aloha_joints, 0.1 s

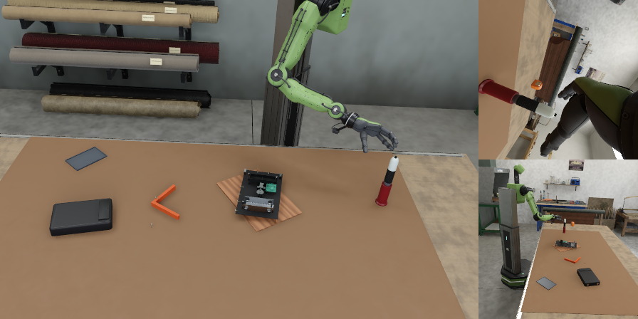R joints -12 34 96 -7 -45, 529 -393 986, 75 -60 -29, 63 78 2, 96, tips 15 -12 123, 21 101 126, 4 106 125, -12 107 121. Torso joints 850. Base. Camera 888 -1853 1953, -45 66 -60, 80 60 4
[-0.205, 0.599, 1.681, -0.130, -0.778, 1.00, 0.015, -0.012, 0.123, 0.021, 0.101, 0.126, 0.004, 0.106, 0.125, -0.012, 0.107, 0.121, 0.850, 0.000, 0.000, 0.000]

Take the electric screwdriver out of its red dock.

[-0.143, 0.537, 1.645, -0.050, -0.974, 1.00, 0.016, -0.013, 0.123, 0.021, 0.105, 0.124, 0.004, 0.106, 0.126, -0.012, 0.107, 0.121, 0.850, 0.000, 0.000, 0.000]
